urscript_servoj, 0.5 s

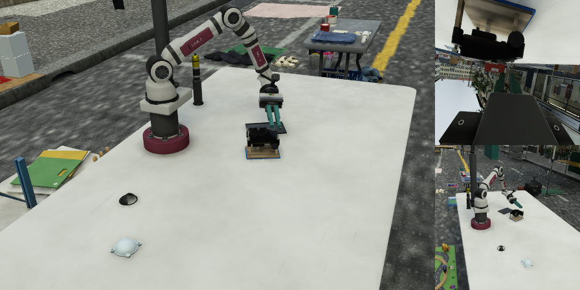R joints -44 55 101 -94 93 -57, 395 75 871, 42 -84 -35, 87 48 -10, 11. Camera 815 -1242 1535, -39 79 -47, 91 42 -4
servoj([-0.7640, 0.9537, 1.7702, -1.6479, 1.6242, -1.0001])
rq_move(219)

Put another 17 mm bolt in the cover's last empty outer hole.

servoj([-0.7048, 0.7395, 1.7120, -1.0405, 1.4403, -1.2886])
